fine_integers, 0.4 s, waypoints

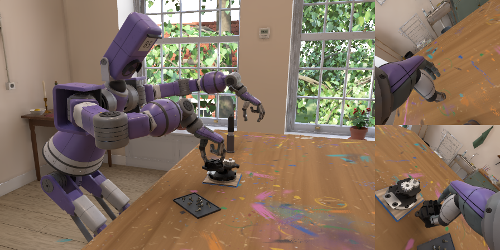R 546 -59 883, 6 1 -100, 94 34 6, 23, tips 15 21 124, 15 73 125, 6 45 63, -11 43 56. L 612 437 942, 0 0 -100, -100 -8 0, 48, tips 15 -16 125, 24 -78 125, 6 -79 126, -10 -40 66. Base. Camera 816 -1068 1256, -34 91 -22, 94 34 -1
54561,-5908,88263,17855,25369,668,2323,1529,2103,12405,1485,7343,12512,635,4509,6262,-1074,4289,5584,61244,43670,94221,-23077,21290,-10,4770,1474,-1571,12462,2381,-7823,12536,596,-7860,12559,-1012,-4000,6623,0,0,0

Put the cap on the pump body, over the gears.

55745,1503,89433,12839,28175,683,841,1539,3188,12203,1604,6292,12327,637,4511,6254,-1026,4257,5608,61245,43679,94251,-23056,21300,-16,4770,1491,-1612,12438,2381,-7771,12534,631,-7804,12555,-1011,-4000,6632,-11,23,3
